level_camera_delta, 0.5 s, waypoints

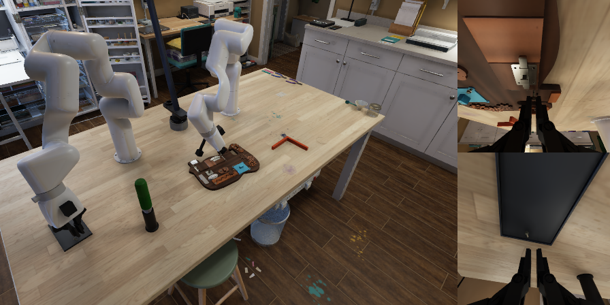R -494 768 521, 24 95 -19, 50 5 87, 8. L -16 772 975, 38 88 28, -59 0 81, 6. Camera 826, 2 63 78, 100 -2 0

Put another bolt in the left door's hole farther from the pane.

R490503488506521498501 L500501500500500500494
